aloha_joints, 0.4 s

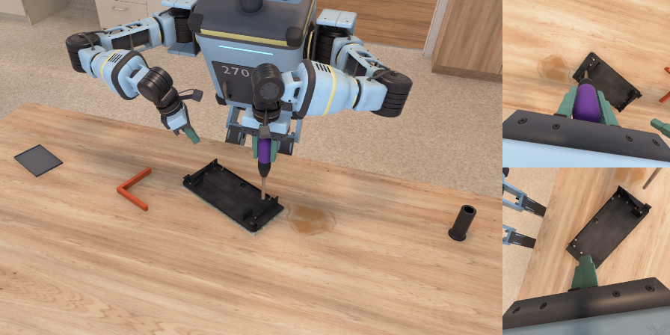R joints 117 39 -88 113 -71 74 -49, 414 -73 184, -22 38 -90, 87 50 0, 0. L joints 122 36 -82 102 -83 100 -113, 495 161 245, -1 0 -100, 0 -100 0, 34. Torso joints 396. Base. Camera 1341 382 942, -73 -22 -65, -30 95 1
[2.137, 0.636, -1.425, 1.782, -1.452, 1.748, -1.976, 0.31, 2.036, 0.678, -1.540, 1.967, -1.247, 1.290, -0.850, 0.00, 0.396, 0.000, 0.000, 0.000]

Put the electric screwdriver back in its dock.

[2.138, 0.636, -1.423, 1.783, -1.451, 1.749, -1.977, 0.23, 2.036, 0.677, -1.540, 1.967, -1.248, 1.289, -0.849, 0.02, 0.396, -0.001, 0.011, 0.000]
